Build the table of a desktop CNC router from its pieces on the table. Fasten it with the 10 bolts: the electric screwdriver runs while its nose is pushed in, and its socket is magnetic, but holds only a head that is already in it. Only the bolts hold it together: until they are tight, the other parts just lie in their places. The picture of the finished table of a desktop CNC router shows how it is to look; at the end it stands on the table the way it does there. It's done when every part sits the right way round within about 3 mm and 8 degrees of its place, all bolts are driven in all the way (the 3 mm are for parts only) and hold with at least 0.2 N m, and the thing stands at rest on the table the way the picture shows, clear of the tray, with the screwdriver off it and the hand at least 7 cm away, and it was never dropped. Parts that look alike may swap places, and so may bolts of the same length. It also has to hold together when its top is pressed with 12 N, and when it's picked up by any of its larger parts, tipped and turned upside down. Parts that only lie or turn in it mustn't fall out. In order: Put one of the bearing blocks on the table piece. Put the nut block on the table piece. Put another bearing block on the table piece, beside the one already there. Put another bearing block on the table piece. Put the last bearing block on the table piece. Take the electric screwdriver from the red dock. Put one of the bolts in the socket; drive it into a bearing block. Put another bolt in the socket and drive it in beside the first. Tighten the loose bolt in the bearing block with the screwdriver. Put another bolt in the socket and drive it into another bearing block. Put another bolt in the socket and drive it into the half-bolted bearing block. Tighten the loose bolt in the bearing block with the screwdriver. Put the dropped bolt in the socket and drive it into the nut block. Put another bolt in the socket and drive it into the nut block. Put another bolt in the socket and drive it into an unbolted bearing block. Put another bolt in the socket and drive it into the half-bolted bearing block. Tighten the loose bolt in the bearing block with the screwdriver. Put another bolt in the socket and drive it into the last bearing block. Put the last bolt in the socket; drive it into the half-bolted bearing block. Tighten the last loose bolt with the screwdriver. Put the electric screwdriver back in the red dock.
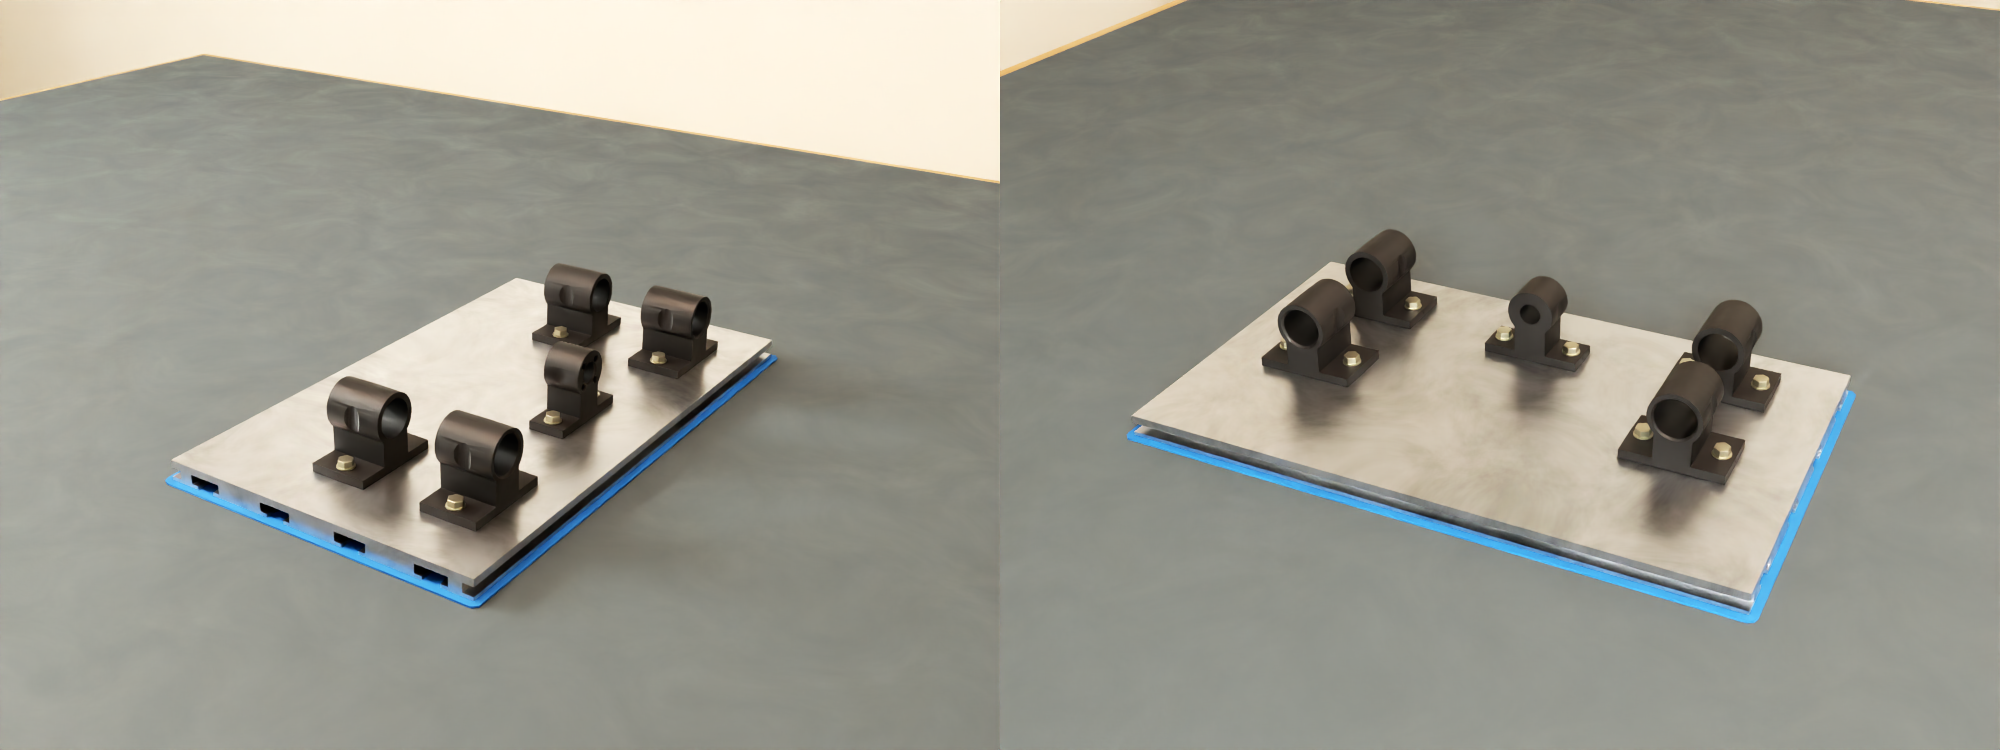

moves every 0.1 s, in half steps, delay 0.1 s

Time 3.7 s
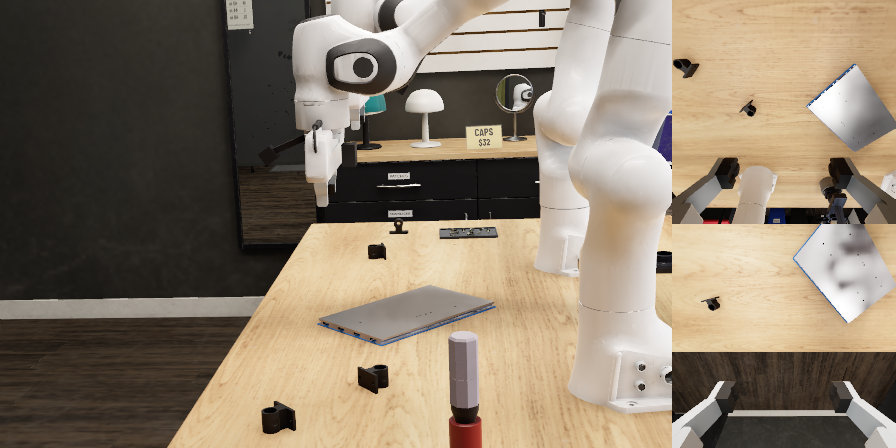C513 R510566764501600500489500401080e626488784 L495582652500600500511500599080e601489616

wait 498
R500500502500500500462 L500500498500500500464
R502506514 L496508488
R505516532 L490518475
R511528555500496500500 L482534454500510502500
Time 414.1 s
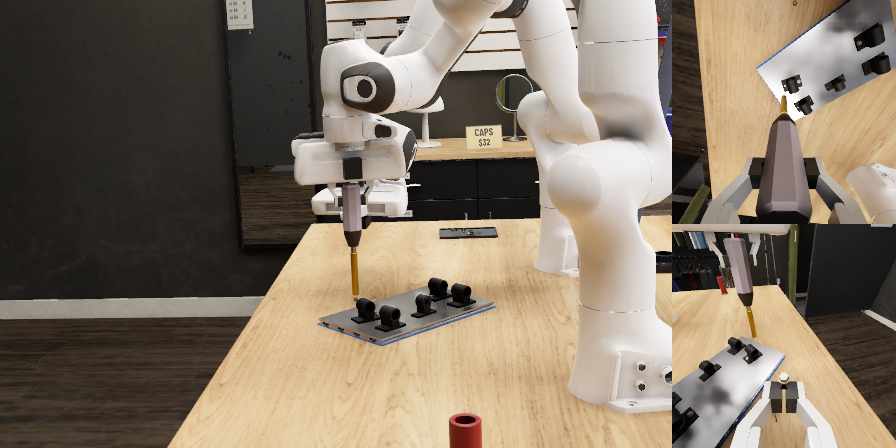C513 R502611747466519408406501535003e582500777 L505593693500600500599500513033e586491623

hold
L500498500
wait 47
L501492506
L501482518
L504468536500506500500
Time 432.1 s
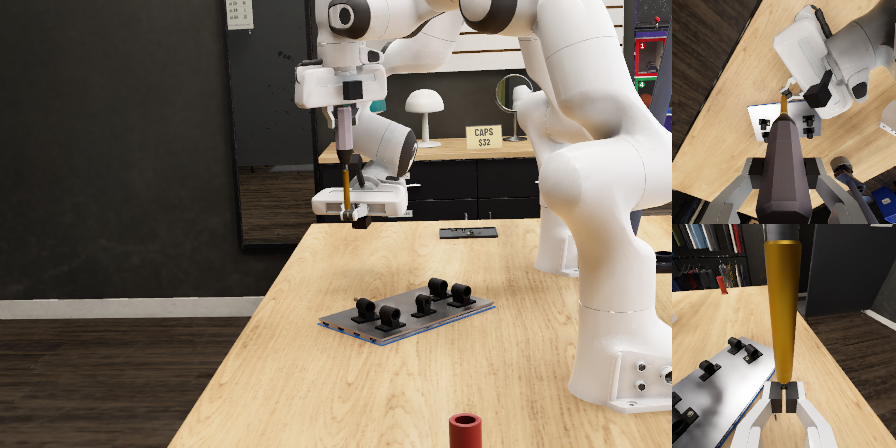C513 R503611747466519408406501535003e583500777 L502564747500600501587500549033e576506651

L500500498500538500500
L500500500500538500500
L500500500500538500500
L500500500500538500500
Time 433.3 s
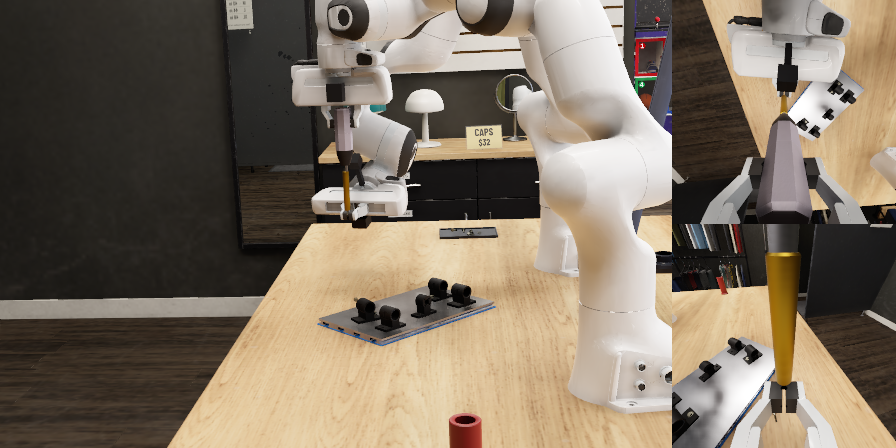C513 R502610747466519408406500535002e583499777 L503564747500600501595500469033e574506651

L500498500500516500500
hold
hold
hold
hold
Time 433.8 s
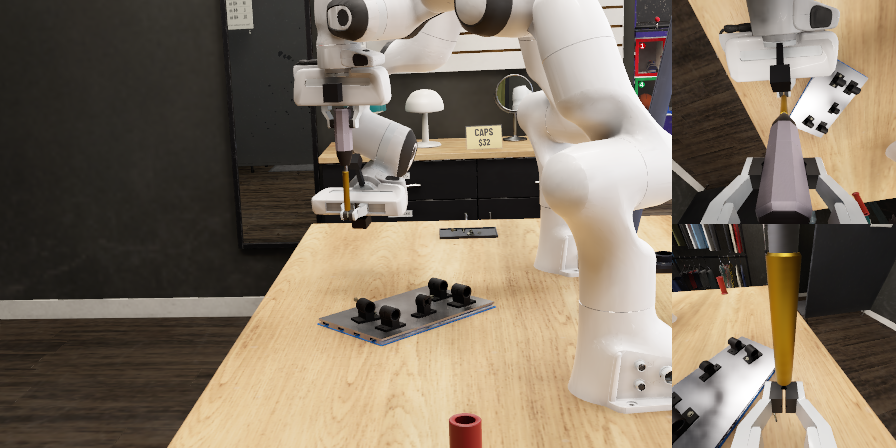C513 R502610747466519408406501535002e583499777 L503565747501600501591500459033e574506650

hold
hold
hold
hold
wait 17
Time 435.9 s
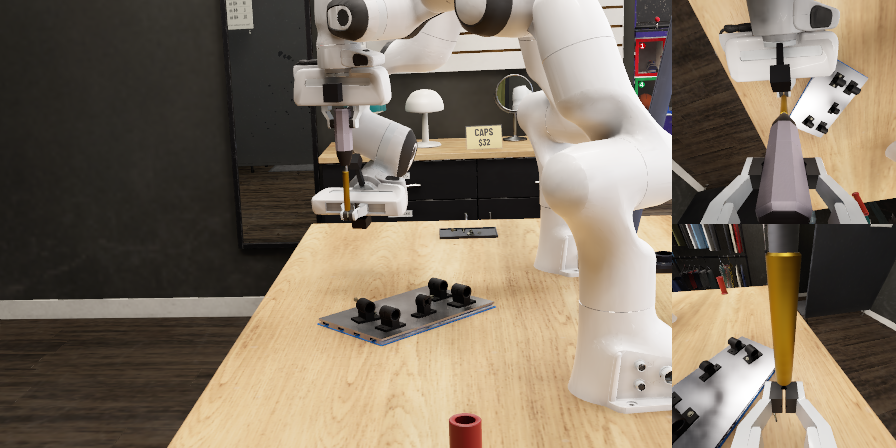C513 R502610747466519408406501535002e583499777 L503565747501600501591500459033e574506651

hold
hold
hold
hold
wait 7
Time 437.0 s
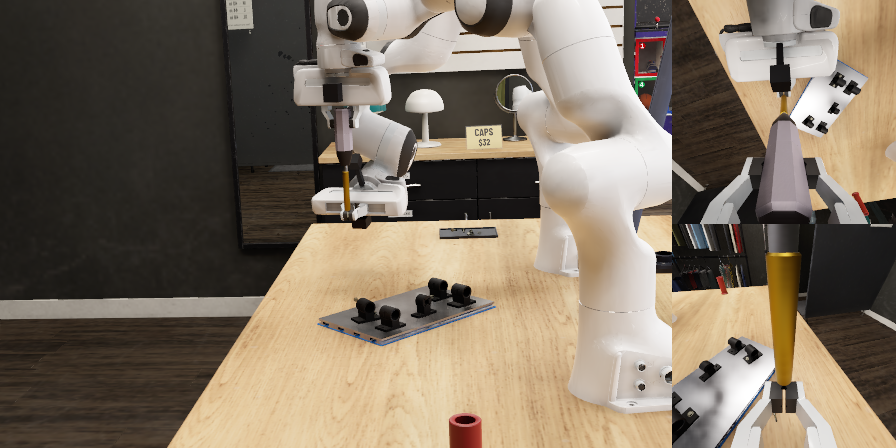C513 R502610747466519408406501535002e583499777 L503565747501600501591500459033e574506651

hold
hold
hold
hold
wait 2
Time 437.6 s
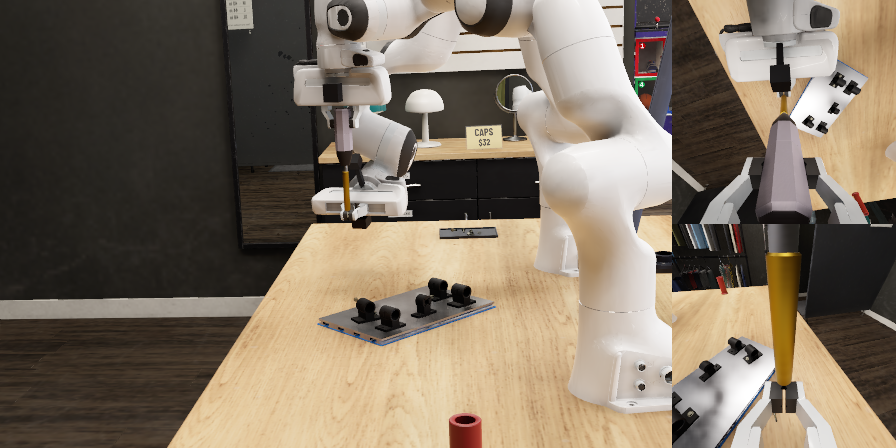C513 R502610747466519408406501535002e583499777 L503565747501600501591500459033e574506651

hold
hold
hold
hold
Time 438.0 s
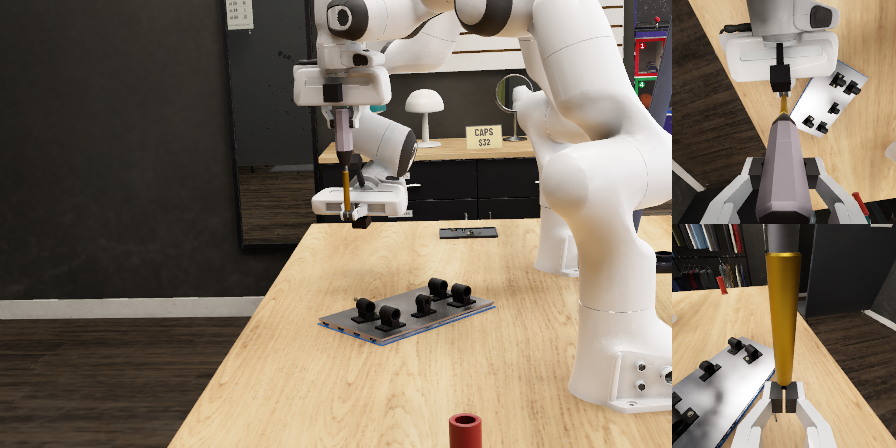C513 R502610747466519408406501535002e583499777 L503565747501600501591500459033e574506651

hold
hold
hold
hold
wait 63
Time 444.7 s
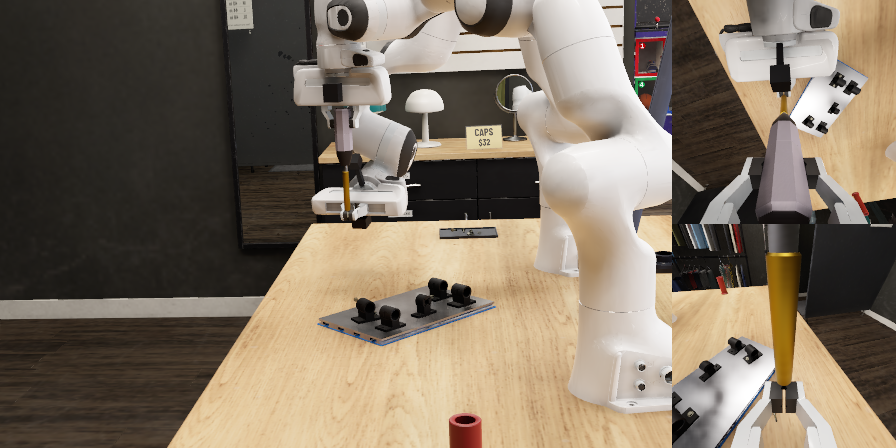C513 R502610747466519408406500535002e583499777 L503565747501600501591500459033e574506651

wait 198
R500500500500500500519
hold
hold
hold
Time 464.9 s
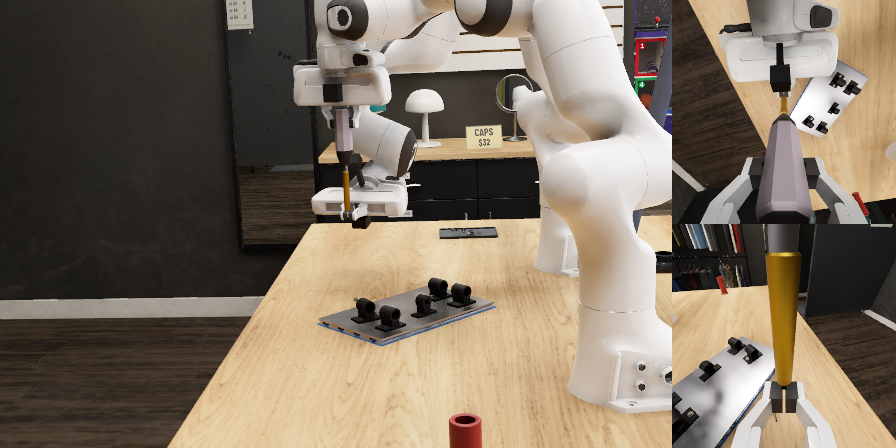C513 R502610747466519408406500535009e583500777 L503565747501600501591500459033e574506651

hold
hold
R503500506
R509496519
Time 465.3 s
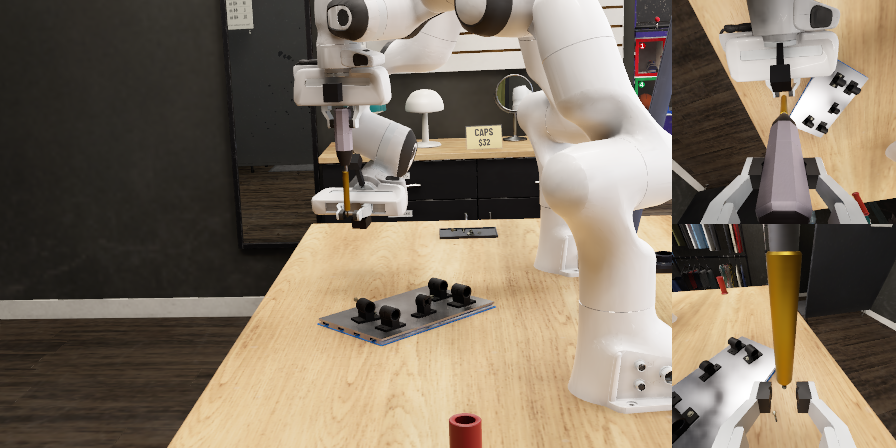C513 R503611747466519408406501535021e583499777 L503564747501600501591500459033e574506651

R511492543
R505486568
R494480584
R477478593
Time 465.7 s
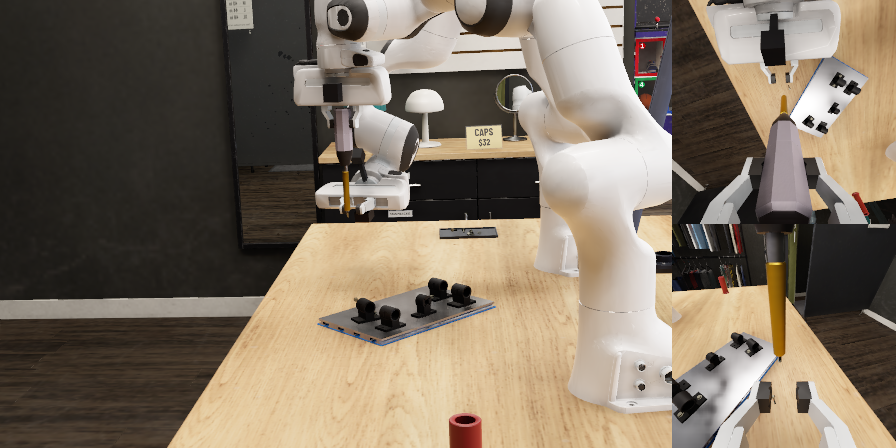C513 R504608760466519408406500535021e584498782 L503564747501600501591500459033e574506650

R465478593e478512514
R454478591
R451478583 L500498500
R450480577
